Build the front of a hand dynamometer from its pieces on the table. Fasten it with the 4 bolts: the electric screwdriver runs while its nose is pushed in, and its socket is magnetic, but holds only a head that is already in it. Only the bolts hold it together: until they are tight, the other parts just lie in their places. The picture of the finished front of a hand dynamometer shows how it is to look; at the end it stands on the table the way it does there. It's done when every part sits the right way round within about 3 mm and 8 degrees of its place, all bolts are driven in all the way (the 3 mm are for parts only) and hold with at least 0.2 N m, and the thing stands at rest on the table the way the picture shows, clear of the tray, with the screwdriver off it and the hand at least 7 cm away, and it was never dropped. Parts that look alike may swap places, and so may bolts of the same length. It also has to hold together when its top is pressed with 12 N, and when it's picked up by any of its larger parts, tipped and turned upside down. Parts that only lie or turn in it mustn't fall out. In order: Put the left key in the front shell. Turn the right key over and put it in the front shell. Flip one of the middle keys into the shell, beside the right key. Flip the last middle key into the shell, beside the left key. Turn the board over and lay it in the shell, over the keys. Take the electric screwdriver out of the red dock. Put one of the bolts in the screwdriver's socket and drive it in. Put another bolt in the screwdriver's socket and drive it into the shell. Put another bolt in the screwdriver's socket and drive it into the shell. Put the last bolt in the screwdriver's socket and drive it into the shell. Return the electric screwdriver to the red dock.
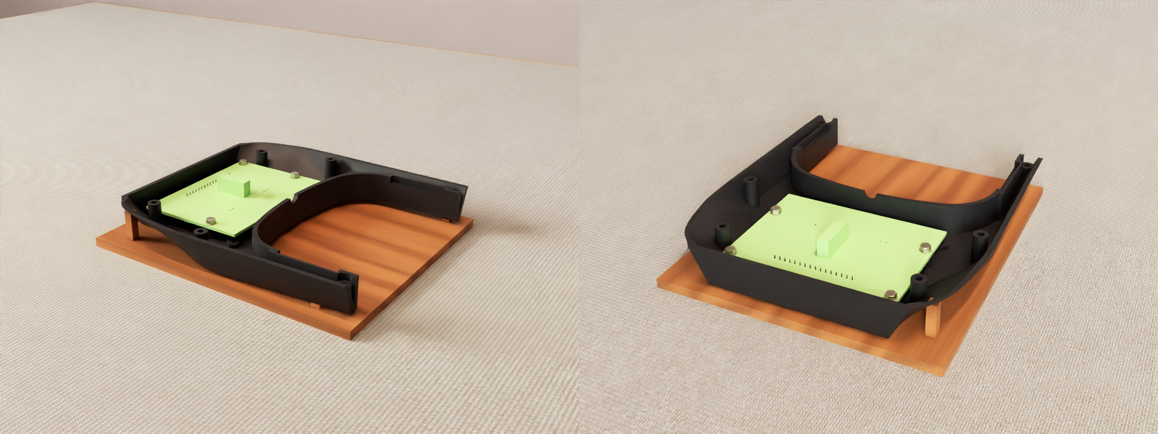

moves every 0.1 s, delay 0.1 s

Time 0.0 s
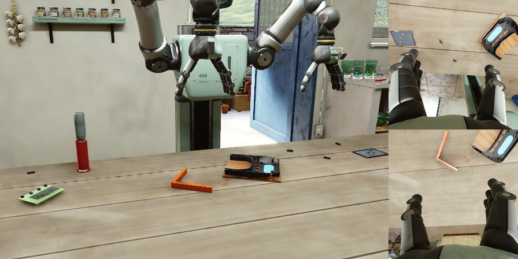C515 R505538482500600501596500528126t500425645i523574647m500574647r477574647e455465538 L612545548500600500404500472126t500576645i523426647m500426647r477426647e623451623

R499499501 L499499501
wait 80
R499500501
L499500501
Re499498497 Le502496495
hold
R499500501e498495495 Le504493494
Re497494494 Le505492493
Re497492494 Le505490492
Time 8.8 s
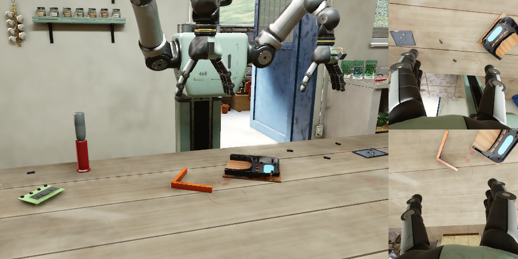C515 R505538482500600501596500528126t500425645i523574647m500574647r477574647e454463537 L612545548500600500404500472126t500576645i523426647m500426647r477426647e624449622

Re497493494 Le505491492
Re497492494 L500500501e505490491
Re497491493 Le505488490
Re497491493 Le505487490
Re497490493 Le506487489
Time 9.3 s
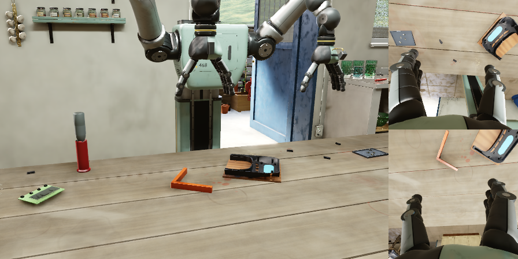C515 R505538482500600501596500528126t500425645i523574647m500574647r477574647e451458534 L613545548500600500404500472126t500576645i523426647m500426647r477426647e627443619

Re498490493 Le506487488
Re498489493 Le505487488
Re499490493 Le505487488
Re499489493 Le505487487
Re499490493 Le505487487
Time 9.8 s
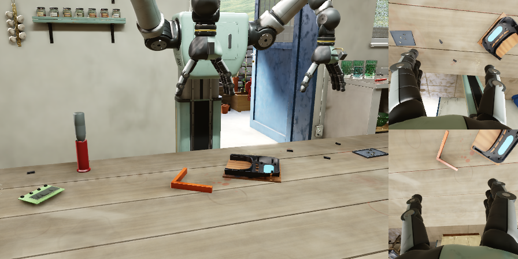C515 R505538482500600501596500528126t500425645i523574647m500574647r477574647e449452530 L613545548500600501404500472126t500576645i523426647m500426647r477426647e630436614

R499500501e500490493 L499499501e504487487
Re501490493 Le503488487
Re501490494 Le503489487
Re501491494 Le503490488
Le503491489
